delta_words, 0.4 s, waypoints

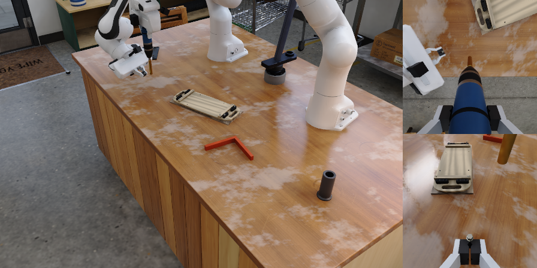R -275 825 1540, 71 47 -52, -59 1 -81, 2. L -228 600 1456, 2 100 0, 55 -1 -84, 37. Camera 917, -1 60 80, 100 2 0

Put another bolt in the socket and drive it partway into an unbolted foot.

R right 33 up 5 near 66 tipnear 13 cw 9 tipright 14 close 2 L down 4 tipaway 0 close 37
